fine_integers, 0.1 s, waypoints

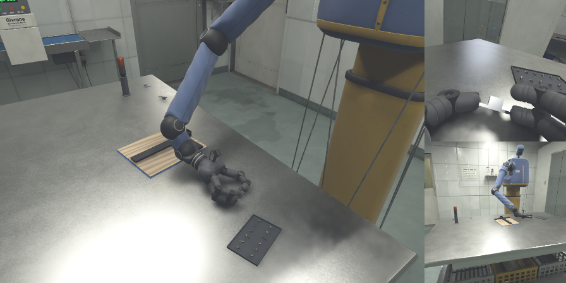R 587 -23 18, -28 93 -24, 93 32 16, 36, tips 0 -30 159, 15 28 160, -15 30 160. Base. Camera 1065 495 669, -48 -69 -54, -82 57 0
58715,-2281,1767,-10258,-16365,-10015,3649,0,-3005,15889,1517,2797,15981,-1517,2992,15983,0,0,0

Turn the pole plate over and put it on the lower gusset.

58711,-2272,1647,-10271,-16353,-10005,3379,0,-2860,15770,1517,2792,15988,-1517,2700,15894,-1,68,2
